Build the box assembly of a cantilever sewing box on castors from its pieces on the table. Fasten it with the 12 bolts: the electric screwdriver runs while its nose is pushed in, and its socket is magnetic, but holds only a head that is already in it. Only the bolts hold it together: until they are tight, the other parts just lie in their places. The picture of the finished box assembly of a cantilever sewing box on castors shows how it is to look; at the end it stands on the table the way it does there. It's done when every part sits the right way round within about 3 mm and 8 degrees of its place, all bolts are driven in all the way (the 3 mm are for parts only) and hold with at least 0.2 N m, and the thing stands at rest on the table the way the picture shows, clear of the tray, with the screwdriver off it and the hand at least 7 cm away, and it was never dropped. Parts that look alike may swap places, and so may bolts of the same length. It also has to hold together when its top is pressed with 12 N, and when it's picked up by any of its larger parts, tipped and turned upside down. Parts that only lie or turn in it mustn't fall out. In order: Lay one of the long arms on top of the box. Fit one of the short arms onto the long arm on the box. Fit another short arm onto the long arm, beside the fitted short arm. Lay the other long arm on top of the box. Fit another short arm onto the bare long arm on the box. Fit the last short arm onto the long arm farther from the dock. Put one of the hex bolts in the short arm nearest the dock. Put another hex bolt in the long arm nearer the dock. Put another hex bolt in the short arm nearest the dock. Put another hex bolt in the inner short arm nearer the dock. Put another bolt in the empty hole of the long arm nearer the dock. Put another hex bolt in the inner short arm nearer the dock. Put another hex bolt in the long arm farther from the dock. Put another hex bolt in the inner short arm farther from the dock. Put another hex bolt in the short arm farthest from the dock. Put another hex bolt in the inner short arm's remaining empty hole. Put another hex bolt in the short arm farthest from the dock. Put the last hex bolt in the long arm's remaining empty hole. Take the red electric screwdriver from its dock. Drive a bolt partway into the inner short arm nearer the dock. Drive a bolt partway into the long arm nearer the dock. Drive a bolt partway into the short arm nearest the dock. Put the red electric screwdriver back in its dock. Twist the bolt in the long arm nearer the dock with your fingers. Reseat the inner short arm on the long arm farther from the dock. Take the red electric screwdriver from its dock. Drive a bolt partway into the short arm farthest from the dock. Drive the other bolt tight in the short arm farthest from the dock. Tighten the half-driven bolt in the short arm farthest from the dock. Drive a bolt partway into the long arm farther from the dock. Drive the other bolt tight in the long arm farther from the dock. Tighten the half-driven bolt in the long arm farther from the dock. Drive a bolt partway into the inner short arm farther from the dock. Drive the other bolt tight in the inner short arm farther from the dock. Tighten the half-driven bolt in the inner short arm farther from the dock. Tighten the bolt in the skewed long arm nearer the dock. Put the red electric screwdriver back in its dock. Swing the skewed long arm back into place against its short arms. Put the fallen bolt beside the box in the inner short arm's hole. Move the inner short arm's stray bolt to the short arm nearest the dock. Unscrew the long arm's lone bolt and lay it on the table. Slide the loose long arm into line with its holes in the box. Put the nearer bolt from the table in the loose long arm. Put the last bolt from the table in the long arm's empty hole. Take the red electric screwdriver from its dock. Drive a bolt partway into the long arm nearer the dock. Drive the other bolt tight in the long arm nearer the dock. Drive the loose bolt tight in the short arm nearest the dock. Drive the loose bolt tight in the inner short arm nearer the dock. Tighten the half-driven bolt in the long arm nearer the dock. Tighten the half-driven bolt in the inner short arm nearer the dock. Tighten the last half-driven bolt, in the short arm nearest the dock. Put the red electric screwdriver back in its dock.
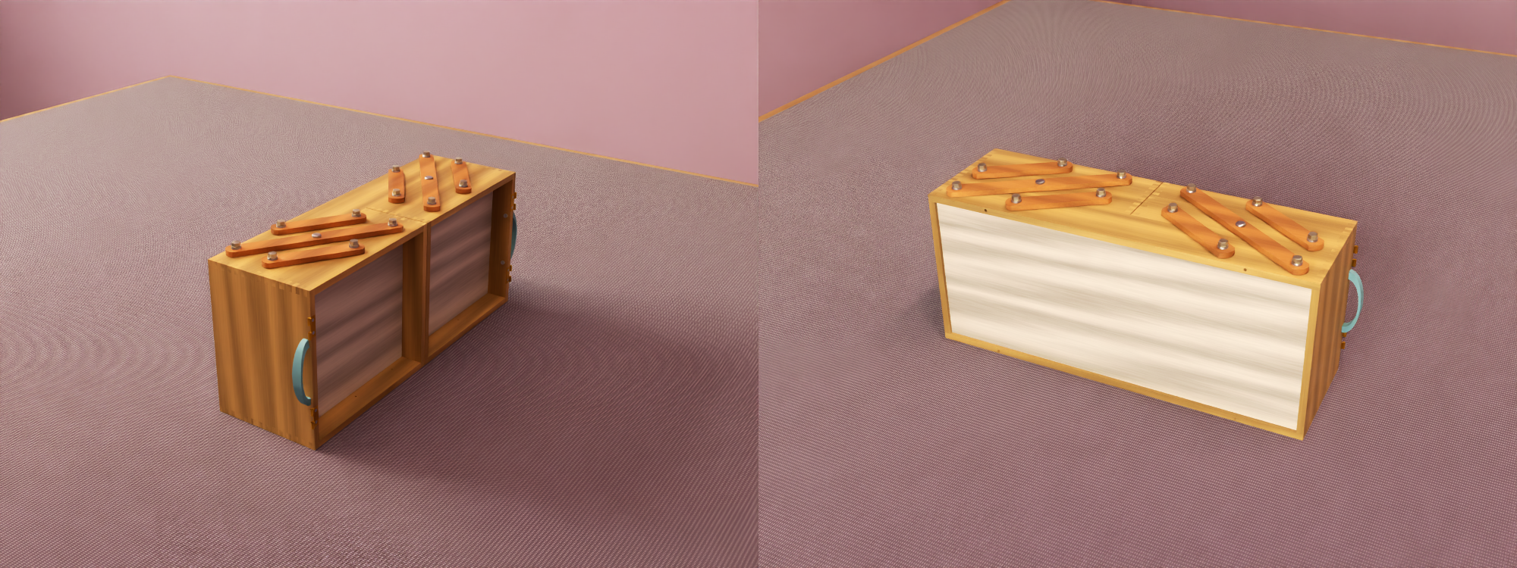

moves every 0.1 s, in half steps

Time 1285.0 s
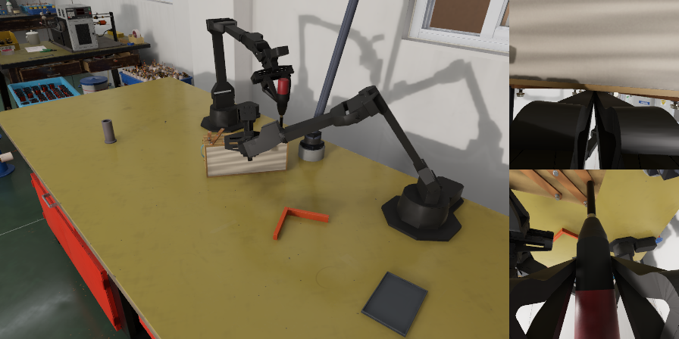C530 R525605535535571439585504553036 L498639531497540592400497498000

hold
hold
R498500499502500501500
R499472497493500497500
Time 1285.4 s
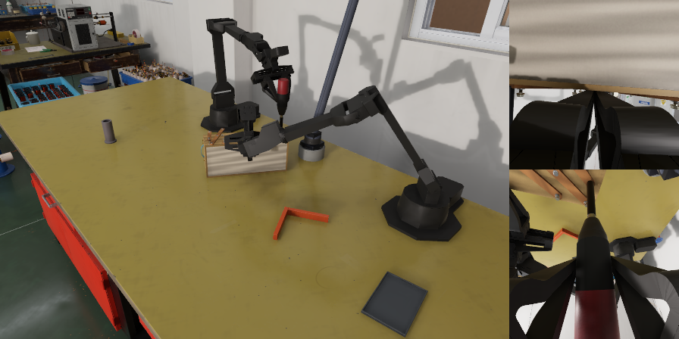C530 R525605535535571439585504553036 L498639531497540592400497498000

R502448496488500492500
R502436496486500492500
R502434495
R502426496
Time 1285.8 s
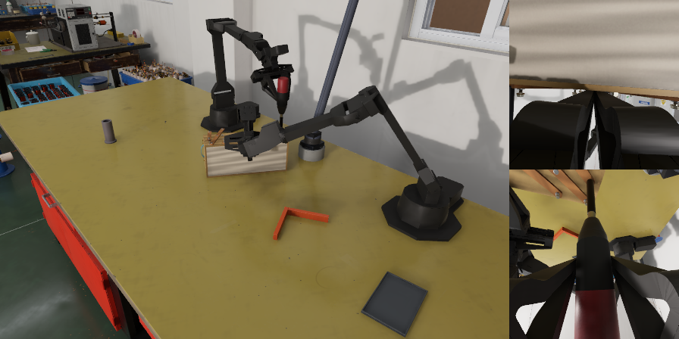C530 R525603535535571439585504553036 L498639531497540592400497498000

R499424497
R498428499
R498430499
R499432497
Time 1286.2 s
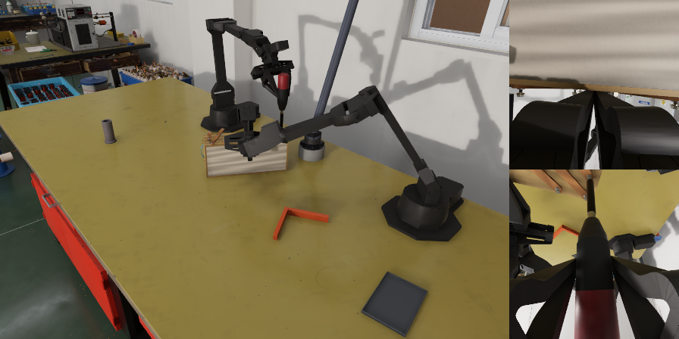C530 R525600535535571439585504553036 L498639531497540592400497498000

hold
hold
R499444497
hold
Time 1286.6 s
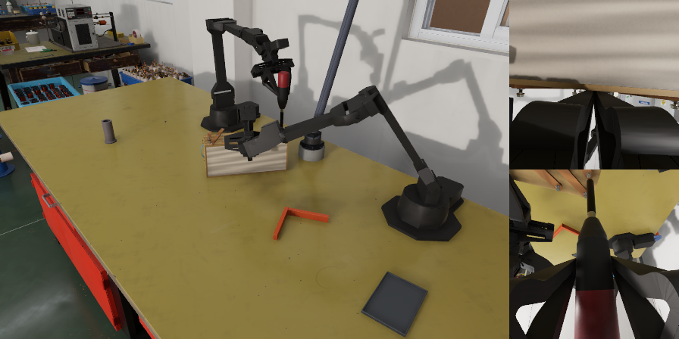C530 R525599535535571439585504553036 L498639531497540592400497498000

hold
hold
R499446497
hold
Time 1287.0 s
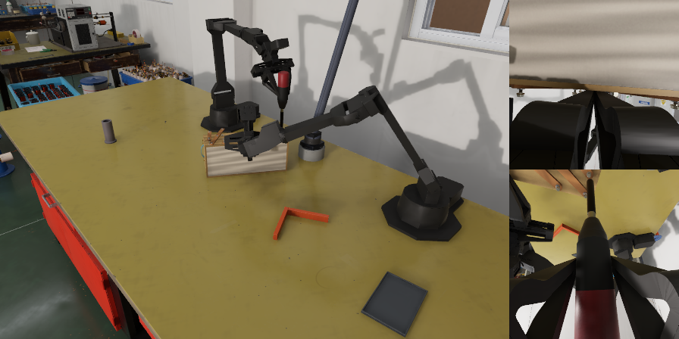C530 R525599535535571439585504553036 L498639531497540592400497498000

hold
hold
hold
hold
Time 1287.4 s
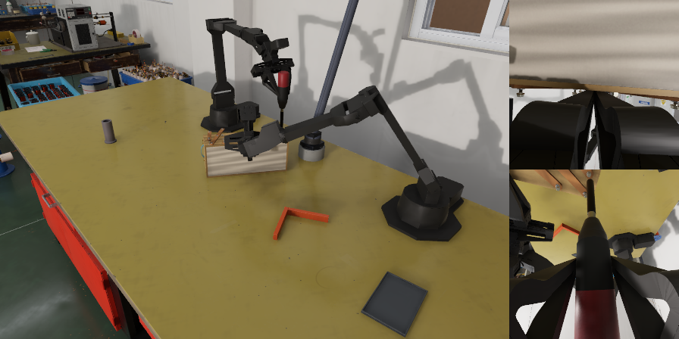C530 R525599535535571439585504553036 L498639531497540592400497498000

hold
hold
hold
hold
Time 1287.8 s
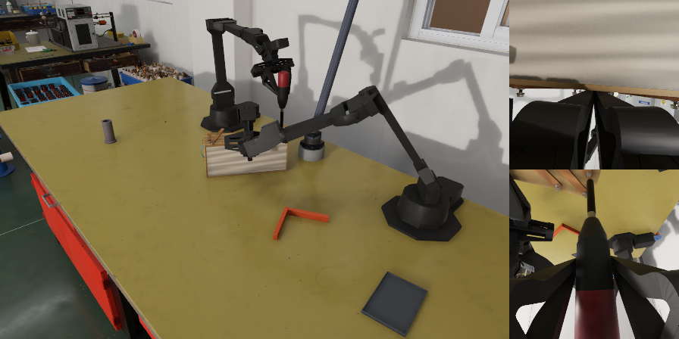C530 R525599535535571439585504553036 L498639531497540592400497498000

hold
R499448497489500495500
hold
R499448497
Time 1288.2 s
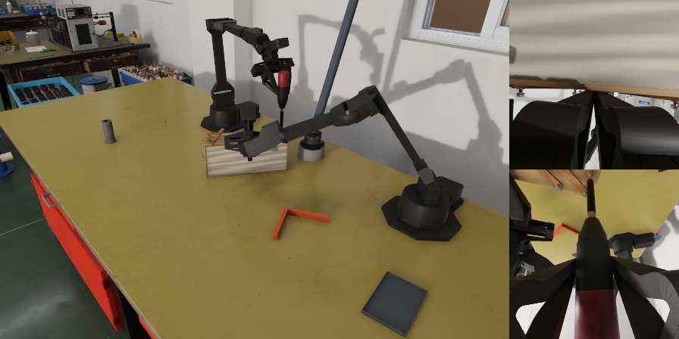C530 R525599535535571439585504553036 L498639531497540592400497498000

hold
hold
hold
hold
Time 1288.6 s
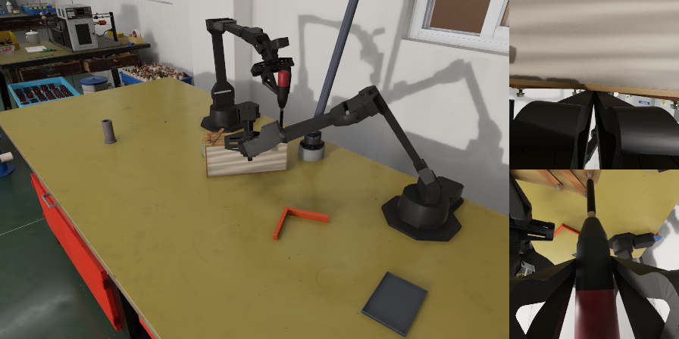C530 R525598535535571439585504553036 L498639531497540592400497498000

hold
hold
hold
hold
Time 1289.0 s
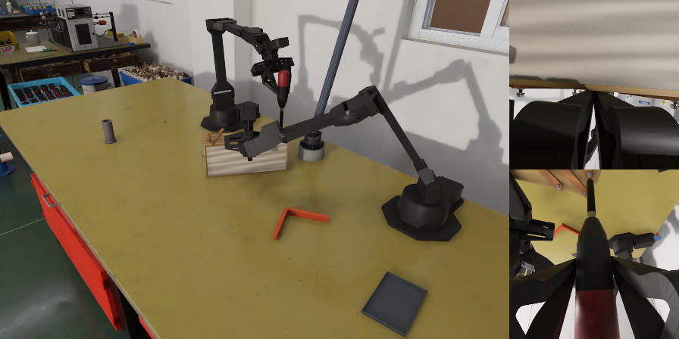C530 R525598535535571439585504553036 L498639531497540592400497498000

hold
hold
hold
R499452497
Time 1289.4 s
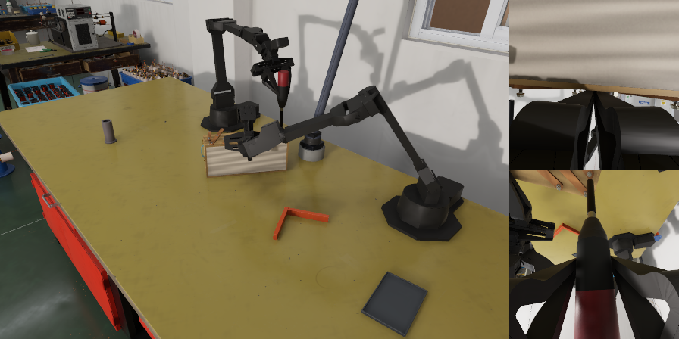C530 R525598535535571439585504553036 L498639531497540592400497498000

R491454500490502493500
R481456504489504495500
R466460513489506495500
R448464518491510496500
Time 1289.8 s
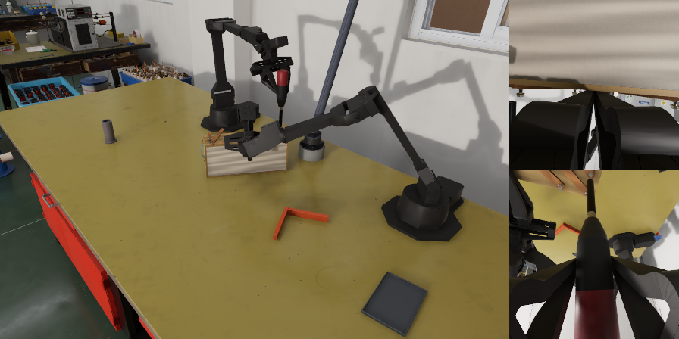C530 R523598535535571438585504553036 L498639531497540592400497498000

R436468522491512496500
R433468523491512496500
R440472521491510496500
R453476516491508496500
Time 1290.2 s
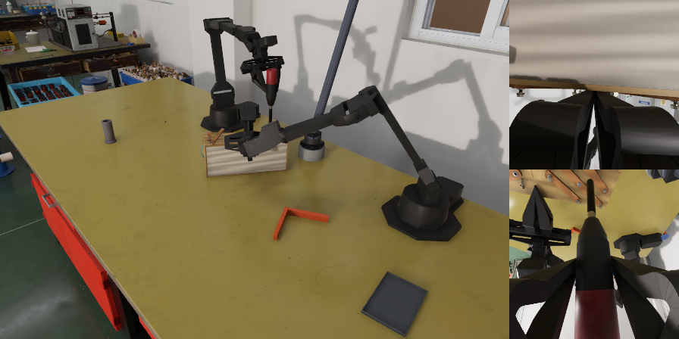C530 R514598539531571436588505548036 L498639531497540592400497498000

R471478511
R482478505
R492476503
hold
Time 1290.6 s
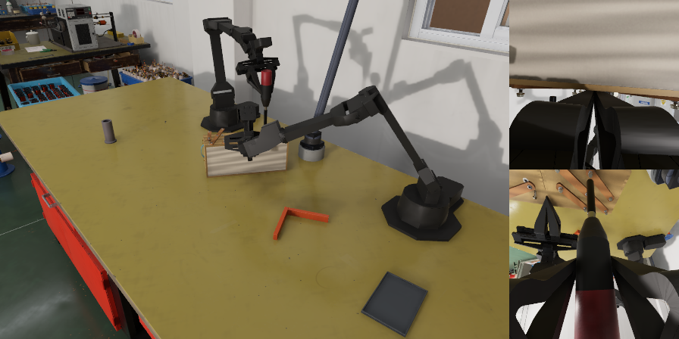C530 R511599540530571436589505546036 L498639531497540592400497498000

hold
hold
R496468500
hold
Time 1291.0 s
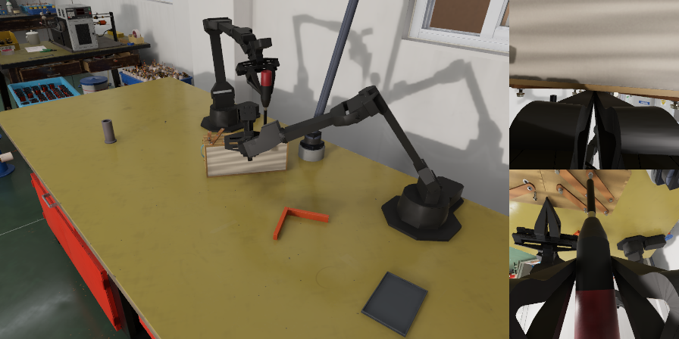C530 R511600540530571436589505546036 L498639531497540592400497498000

hold
hold
hold
hold
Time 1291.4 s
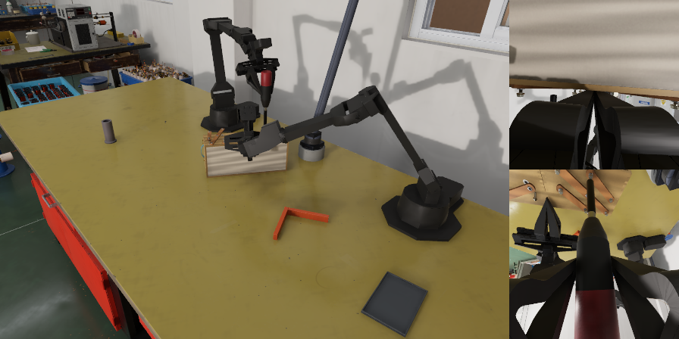C530 R511600540530571436589505546036 L498639531497540592400497498000

hold
hold
hold
hold
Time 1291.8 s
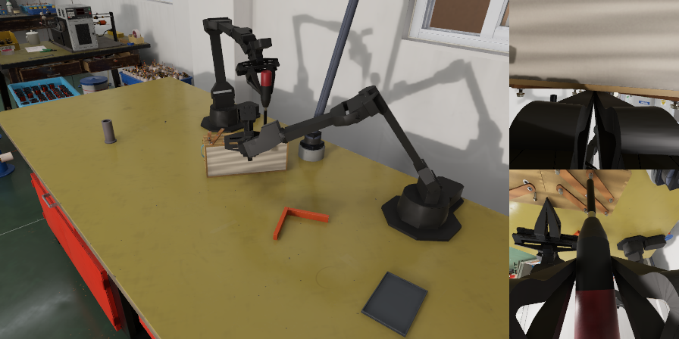C530 R511600540530571436589505546036 L498639531497540592400497498000

hold
hold
hold
hold
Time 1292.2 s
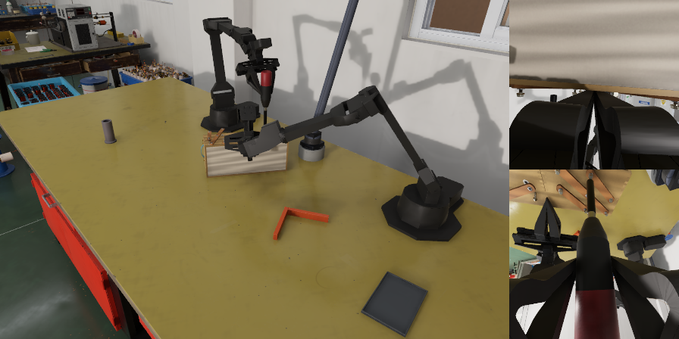C530 R511600540530571436589505546036 L498639531497540592400497498000

hold
hold
hold
hold
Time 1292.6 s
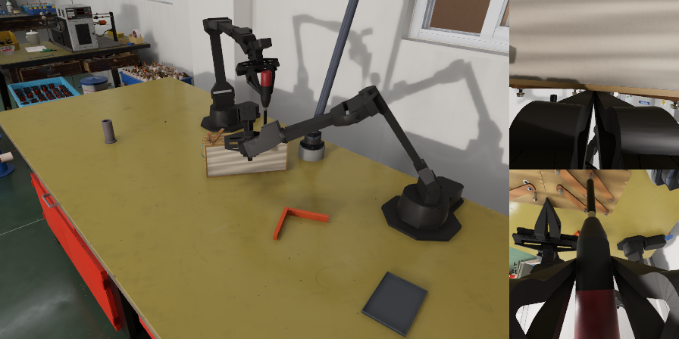C530 R511600540530571436589505546036 L498639531497540592400497498000

hold
hold
hold
hold
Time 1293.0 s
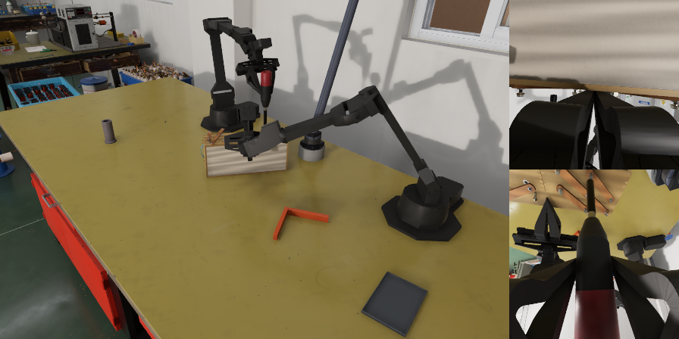C530 R511600540530571436589505546036 L498639531497540592400497498000

hold
hold
hold
hold
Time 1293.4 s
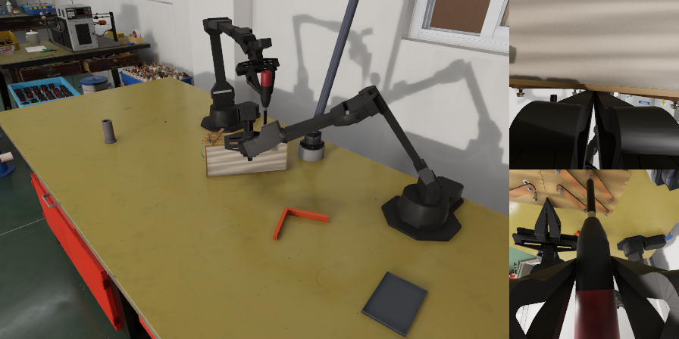C530 R511600540530571436589505546036 L498639531497540592400497498000

hold
hold
hold
hold
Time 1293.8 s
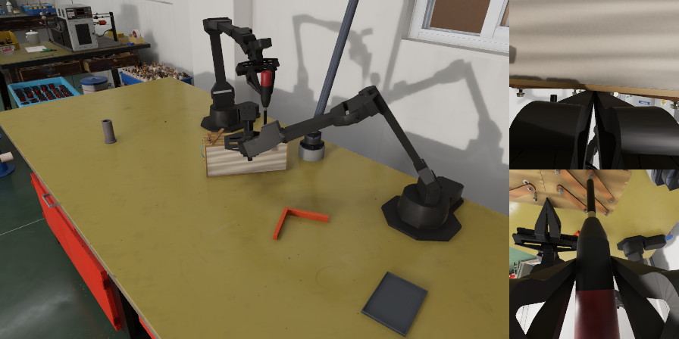C530 R511600540530571436589505546036 L498639531497540592400497498000

R500470500
R505472504
R505476504491498496500
R506476505
